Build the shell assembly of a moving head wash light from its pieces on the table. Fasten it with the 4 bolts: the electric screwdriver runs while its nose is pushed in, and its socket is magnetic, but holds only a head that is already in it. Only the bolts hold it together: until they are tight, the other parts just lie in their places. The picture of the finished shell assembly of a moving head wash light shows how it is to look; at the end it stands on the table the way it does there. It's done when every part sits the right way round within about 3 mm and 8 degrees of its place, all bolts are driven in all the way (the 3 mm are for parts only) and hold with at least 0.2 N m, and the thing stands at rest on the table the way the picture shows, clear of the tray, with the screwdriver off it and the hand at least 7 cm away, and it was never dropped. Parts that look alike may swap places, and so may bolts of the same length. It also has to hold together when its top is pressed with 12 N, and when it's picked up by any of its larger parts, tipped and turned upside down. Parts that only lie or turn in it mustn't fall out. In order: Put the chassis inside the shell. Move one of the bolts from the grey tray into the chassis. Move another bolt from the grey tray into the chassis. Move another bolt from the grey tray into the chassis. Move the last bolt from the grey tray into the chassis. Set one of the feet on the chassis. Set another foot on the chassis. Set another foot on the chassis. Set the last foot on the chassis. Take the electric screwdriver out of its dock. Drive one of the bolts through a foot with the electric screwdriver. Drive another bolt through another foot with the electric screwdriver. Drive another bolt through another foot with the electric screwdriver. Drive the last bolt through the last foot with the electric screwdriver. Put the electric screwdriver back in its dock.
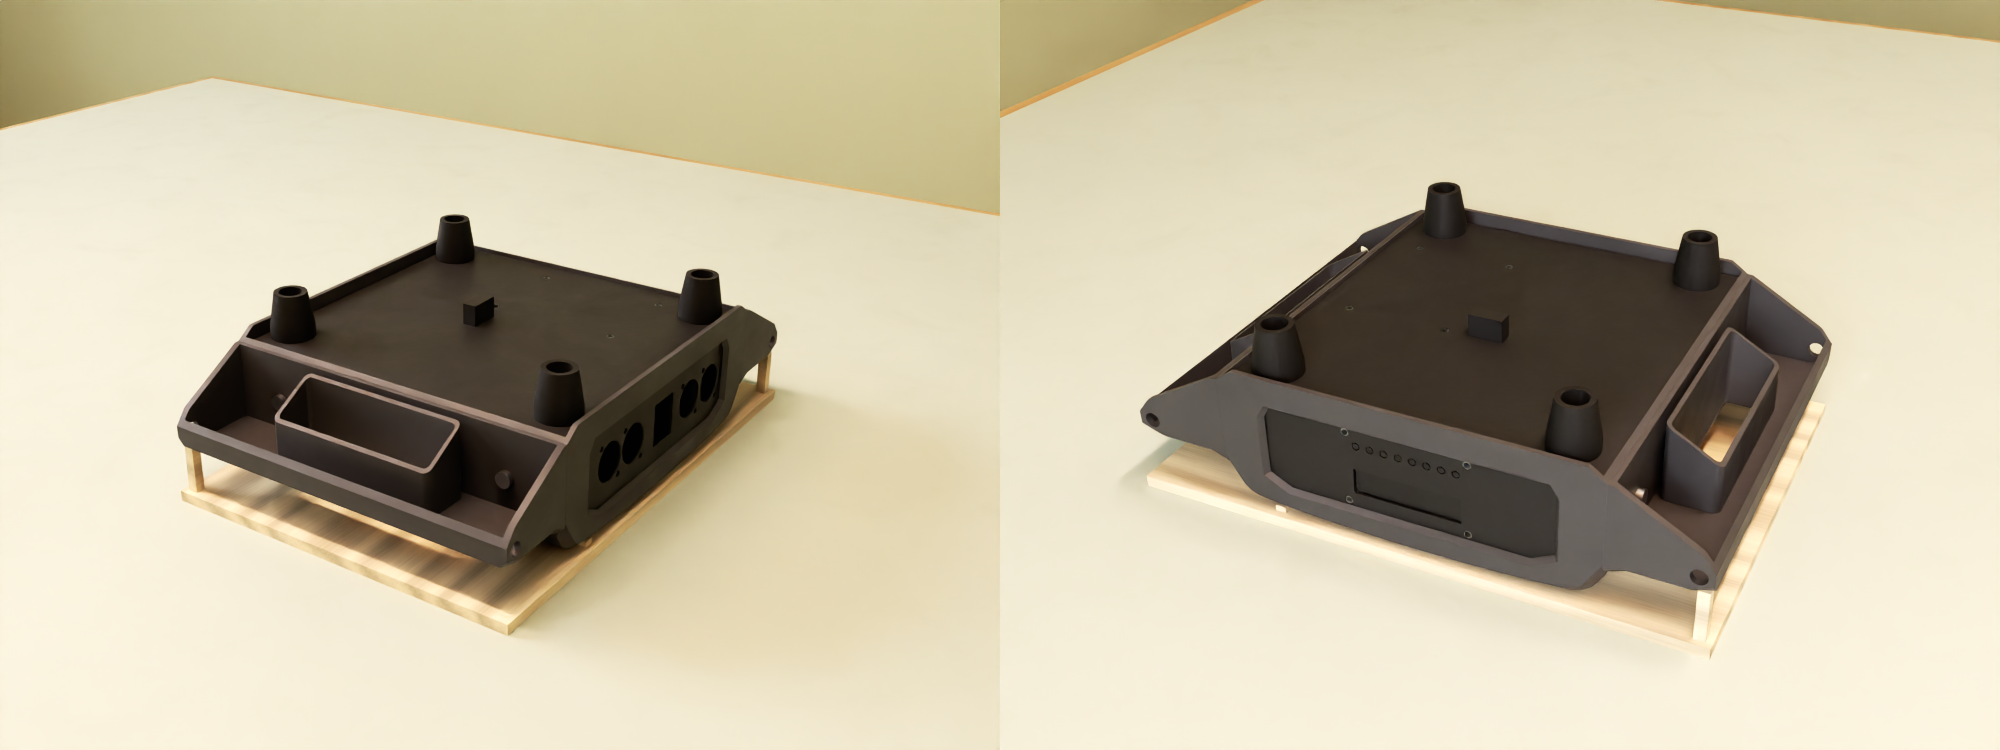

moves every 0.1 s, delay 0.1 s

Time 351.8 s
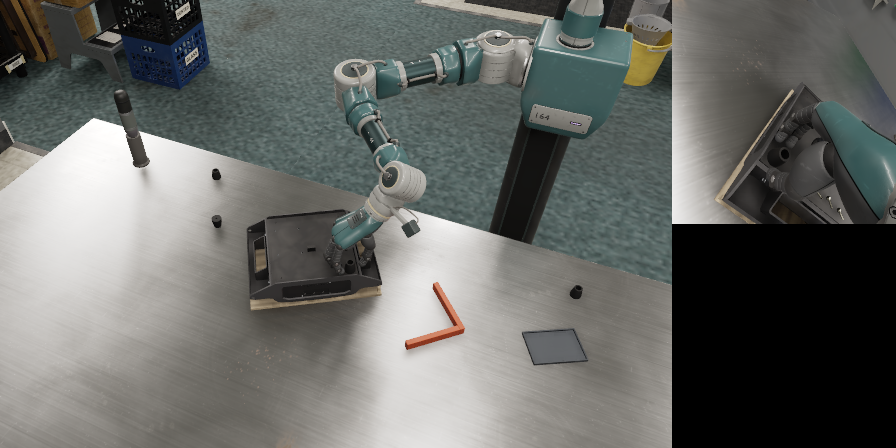C545 R507729447500600500404500471035t515522624i524572625m506572625r490541563l478540557e510674536

hold
Rr500500501l500499502
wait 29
R501495501
R501490501
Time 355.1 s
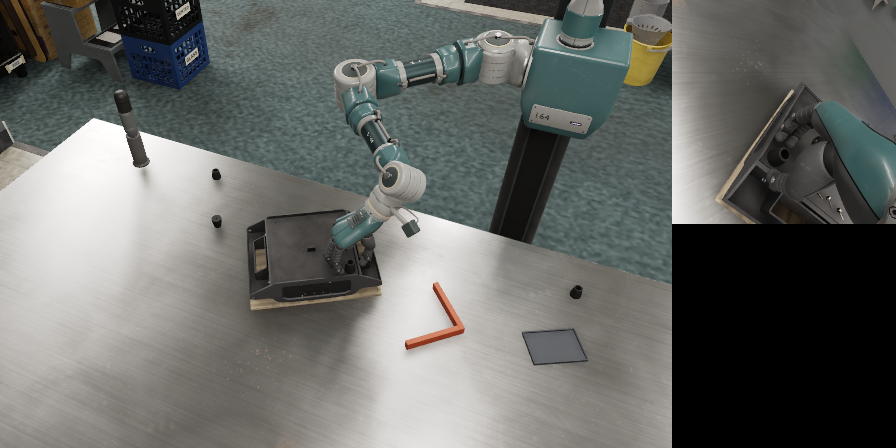C545 R507728447500600500404500471036t515522624i524572625m506572625r490540566l478539560e510674536

R502482501500499500500
R503474501500498500500
R508473500500494500500
R515478499500489500500
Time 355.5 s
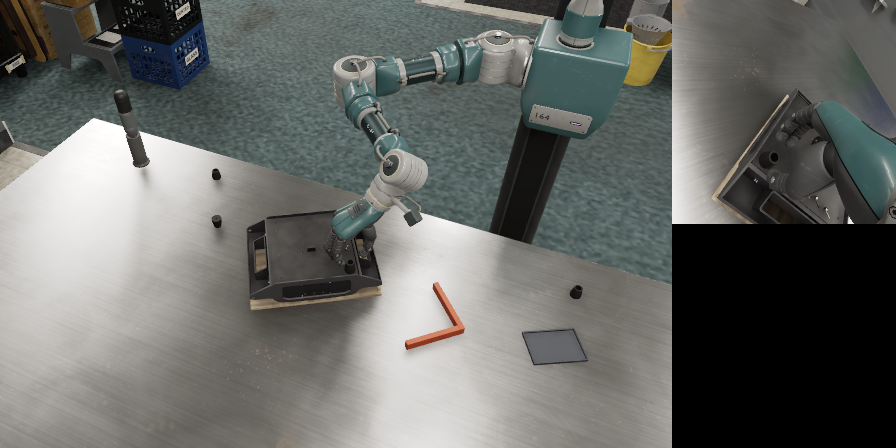C545 R508720448500600500405500469036t515522624i524572625m506572625r490540566l478539560e510672536

R521486498500485500500
R525493498500482500500e499495506
R527498498500481500500
R527500499500481500500
